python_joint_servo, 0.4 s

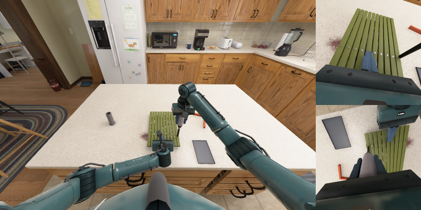R joints 50 13 -38 81 40 -114 34, 522 -129 184, 0 0 -100, -6 100 0, 34. L joints 33 8 -77 83 -22 -71 -96, 500 -26 50, 83 0 -56, 0 -100 0, 0. Torso joints 455. Base. Head 0 39. Camera 114 0 634, 78 0 -63, 0 -100 0
right.servo_j([0.865, 0.234, -0.660, 1.416, 0.698, -1.985, 0.593])
right.gripper.move(0.034)
left.servo_j([0.576, 0.139, -1.350, 1.451, -0.377, -1.243, -1.682])
left.gripper.move(0.000)
torso.move(0.455)
base.move(0.000, 0.000, 0.000)
head.move(0.001, 0.679)

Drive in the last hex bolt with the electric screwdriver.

right.servo_j([0.867, 0.239, -0.671, 1.403, 0.708, -1.974, 0.390])
right.gripper.move(0.000)
left.servo_j([0.574, 0.138, -1.350, 1.439, -0.366, -1.238, -1.685])
head.move(-0.001, 0.679)
